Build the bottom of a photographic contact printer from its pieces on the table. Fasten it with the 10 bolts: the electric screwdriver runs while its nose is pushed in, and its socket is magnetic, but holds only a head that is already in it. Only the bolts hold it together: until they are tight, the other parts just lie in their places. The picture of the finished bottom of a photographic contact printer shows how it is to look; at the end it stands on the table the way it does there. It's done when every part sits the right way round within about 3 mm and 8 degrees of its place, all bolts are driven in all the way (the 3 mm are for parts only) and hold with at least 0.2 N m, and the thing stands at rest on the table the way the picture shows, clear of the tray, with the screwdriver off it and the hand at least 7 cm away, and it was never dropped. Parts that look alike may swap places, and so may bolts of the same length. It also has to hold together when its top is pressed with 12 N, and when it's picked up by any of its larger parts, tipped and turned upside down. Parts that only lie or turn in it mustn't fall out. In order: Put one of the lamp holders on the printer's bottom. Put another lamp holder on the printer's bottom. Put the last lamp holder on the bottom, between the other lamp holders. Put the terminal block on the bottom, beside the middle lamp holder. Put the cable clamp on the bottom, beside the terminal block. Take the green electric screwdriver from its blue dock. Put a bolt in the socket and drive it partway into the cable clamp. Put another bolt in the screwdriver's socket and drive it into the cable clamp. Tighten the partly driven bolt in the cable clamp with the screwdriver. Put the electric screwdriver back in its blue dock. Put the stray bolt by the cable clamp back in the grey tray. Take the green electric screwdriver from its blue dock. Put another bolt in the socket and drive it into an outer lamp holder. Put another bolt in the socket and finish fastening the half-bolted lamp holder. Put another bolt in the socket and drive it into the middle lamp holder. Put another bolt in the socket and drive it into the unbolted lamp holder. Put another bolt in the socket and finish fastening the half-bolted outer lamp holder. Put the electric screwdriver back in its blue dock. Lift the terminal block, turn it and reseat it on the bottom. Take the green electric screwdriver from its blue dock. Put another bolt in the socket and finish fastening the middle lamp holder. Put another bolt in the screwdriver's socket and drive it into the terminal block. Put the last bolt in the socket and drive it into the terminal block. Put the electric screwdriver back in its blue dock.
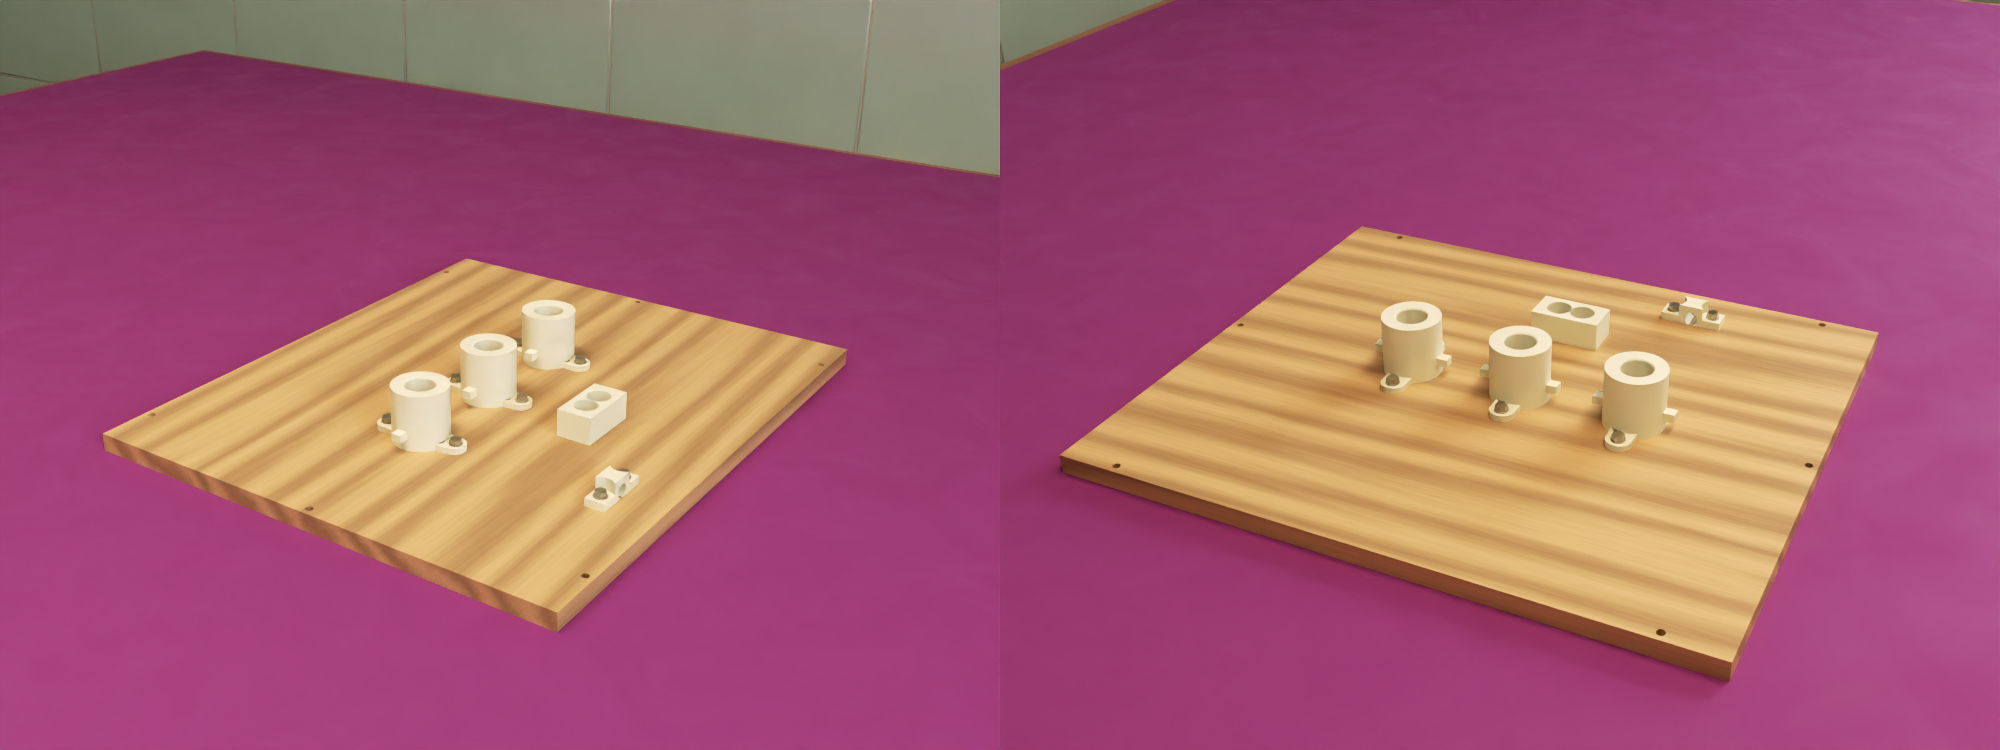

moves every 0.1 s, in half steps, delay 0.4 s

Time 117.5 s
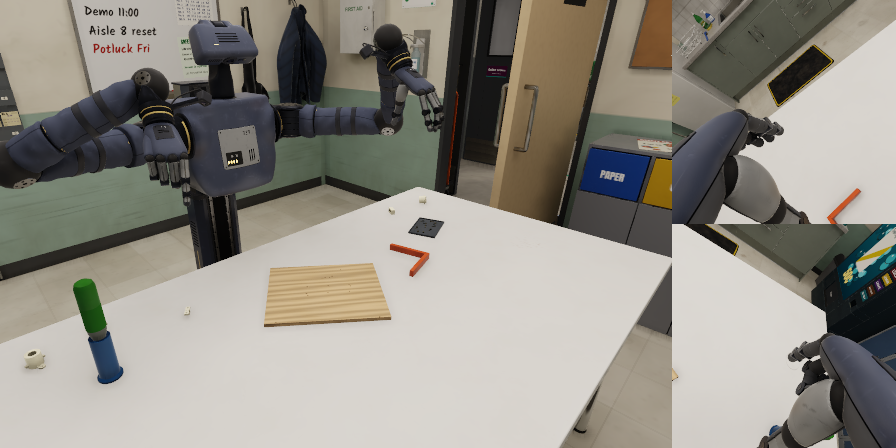C523 R420568449500600500546500411072t515488623i515605624m506544574r490540566l479539559e338554452 L548546513500600500432500573096t515512623i521394624m504394625r487393622l472396602e543557584

hold
hold
hold
hold
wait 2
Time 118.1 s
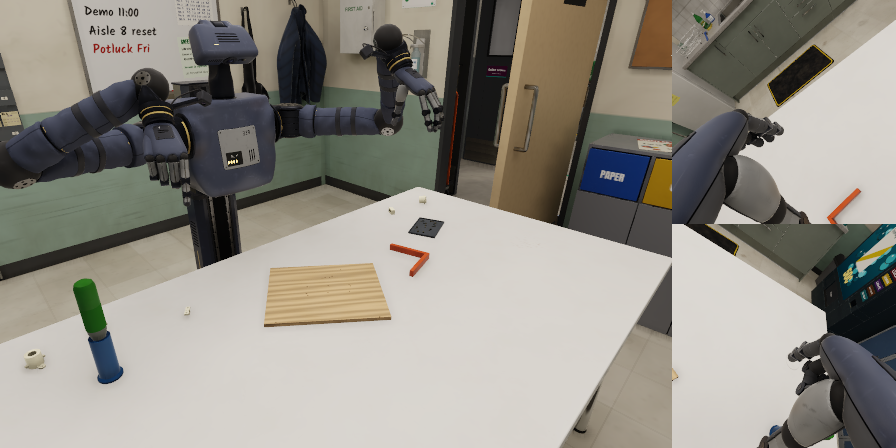C523 R420568449500600500546500411072t515488623i515605624m506544574r490540566l479539559e338554452 L548547513500600500432500573096t515512623i521394624m504394625r487393622l472396602e543557584

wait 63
Rt500503501i500498501 L502502499500502500500
R496504497502496499500 L505510497499506498500e503500514
R492508493502492499500t500504501i500491501 L511524494500512496500e505500531
R485514488502488499500t500505501i500496501 L518544491499522494500e506506546
R480518483504484498500t500509500i500493500e449508536 L527560486499532494500
R476522479505478497500t500512500i500488500 L535576484500542491500
R472526476504474495500t500511500i500488500 L536588486499548489500
R466538477503472496500t500511500i500488500e433502562 L529598492498550488500
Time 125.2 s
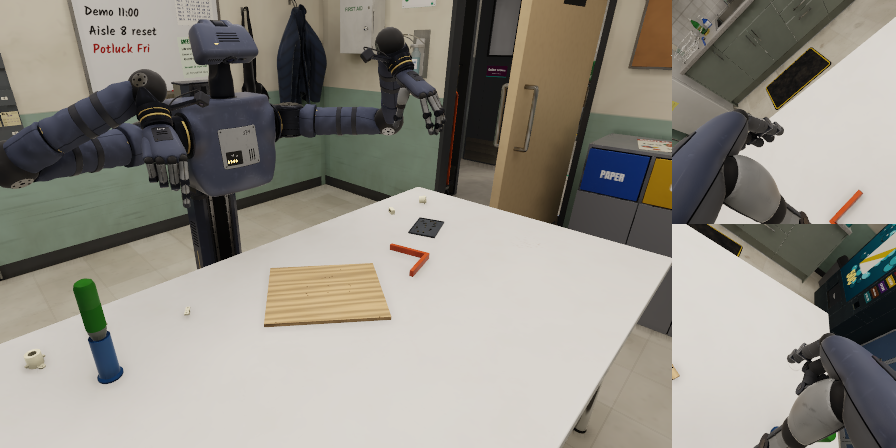C523 R419569449500600501549501413066t515491624i515601625m506544574r490540566l479539559e335555454 L549549512502600500436501577096t515512623i521394624m504394625r487393622l472396602e543557587

R462542475499472498500t500512500i500488500 L521598498498550488500
R453554475495470498500t500511500i500495500 L509600509498552488500
R447564476488466499500t500503500i500495500e438488584 L498602519498552488500
R442574479484464499500t500502500 L489600526497552486500
